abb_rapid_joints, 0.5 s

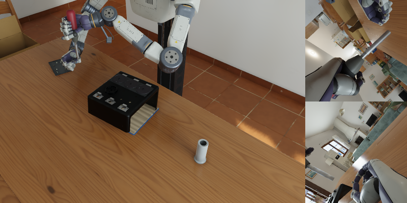R joints 17 42 -48 95 15 17 118, 538 -85 902, 13 99 7, 99 -13 -1, 0, tips 17 39 106, 19 51 107, 7 45 63, -10 43 56, -22 42 51. L joints 49 21 -58 117 4 -55 -50, 599 -40 1097, 100 4 -4, -3 98 20, 0, tips 35 -57 106, 19 -34 73, 5 -35 74, -9 -30 72, -21 -28 70. Torso joints 706. Base. Camera 1078 919 1611, -55 -50 -66, -67 74 0
T_ROB_R: MoveAbsJ [16.8,42.4,-47.6,95.0,15.4,17.2,118.3], vmax, fine, tool0;
T_ROB_R: g_MoveTo 0.0;
T_ROB_R: Set_thumb [17.4,38.8,105.8];
T_ROB_R: Set_index [19.4,51.1,107.4];
T_ROB_R: Set_middle [6.8,45.2,63.0];
T_ROB_R: Set_ring [-10.1,43.0,56.0];
T_ROB_R: Set_little [-21.7,41.7,50.7];
T_ROB_L: MoveAbsJ [49.0,20.7,-57.6,117.0,4.0,-55.3,-50.4], vmax, fine, tool0;
T_ROB_L: g_MoveTo 0.0;
T_ROB_L: Set_thumb [35.1,-57.3,106.3];
T_ROB_L: Set_index [19.3,-34.3,73.1];
T_ROB_L: Set_middle [5.4,-34.9,73.6];
T_ROB_L: Set_ring [-9.0,-30.3,71.7];
T_ROB_L: Set_little [-20.7,-27.9,70.1];
Set_torso [705.5];
Set_base [0.0,0.0,0.0];

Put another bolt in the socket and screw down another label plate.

T_ROB_R: MoveAbsJ [24.7,39.8,-55.2,89.3,14.6,25.4,124.4], vmax, fine, tool0;
T_ROB_R: Set_thumb [17.8,42.9,103.8];
T_ROB_R: Set_index [20.1,46.4,104.7];
T_ROB_R: Set_middle [6.8,45.3,63.2];
T_ROB_R: Set_ring [-10.4,42.7,56.0];
T_ROB_R: Set_little [-21.4,41.7,50.7];
T_ROB_L: MoveAbsJ [48.0,18.3,-59.3,114.7,2.7,-52.8,-50.3], vmax, fine, tool0;
T_ROB_L: Set_thumb [35.1,-70.3,98.3];
T_ROB_L: Set_index [19.5,-43.3,55.1];
T_ROB_L: Set_middle [5.7,-43.3,50.4];
T_ROB_L: Set_ring [-10.1,-41.4,46.7];
T_ROB_L: Set_little [-21.7,-40.9,44.1];
Set_base [0.0,0.2,0.0];
